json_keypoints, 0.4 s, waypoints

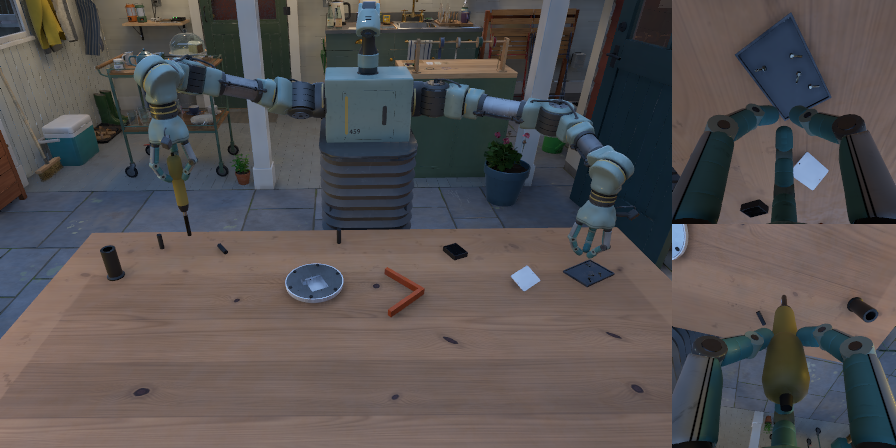R 485 -500 1072, 0 0 -100, -26 -97 0, 25, tips 0 -20 146, 19 11 145, -17 10 145. L 494 573 835, 0 0 -100, 90 44 0, 13, tips 0 15 147, 13 -7 146, -13 -7 146. Base. Camera 1532 -98 1545, -86 -1 -51, 0 100 -1
{"right": {"points": [485.3, -499.3, 1191.7, 490.8, -477.8, 1071.6, 479.3, -521.3, 1071.7], "thumb": [0.0, -19.8, 145.5], "index": [18.9, 11.1, 145.2], "middle": [-17.2, 10.0, 145.5]}, "left": {"points": [493.7, 573.5, 954.9, 508.5, 580.7, 834.9, 478.7, 566.1, 834.9], "thumb": [0.0, 14.8, 146.7], "index": [12.7, -7.1, 146.4], "middle": [-12.6, -7.0, 146.3]}, "base": [0.0, 0.0, 0.000]}

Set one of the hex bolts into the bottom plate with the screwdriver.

{"right": {"points": [485.0, -500.0, 1192.8, 488.6, -485.3, 1072.8, 480.9, -514.6, 1072.8], "thumb": [1.0, 9.1, 127.6], "index": [-14.1, -10.9, 118.2], "middle": [15.6, -9.4, 120.5]}, "left": {"points": [493.3, 572.8, 955.3, 508.3, 580.4, 835.3, 478.1, 565.6, 835.3], "thumb": [0.0, 14.7, 146.7], "index": [12.9, -7.3, 146.6], "middle": [-12.8, -7.3, 146.5]}, "base": [-2.3, 37.0, 0.000]}
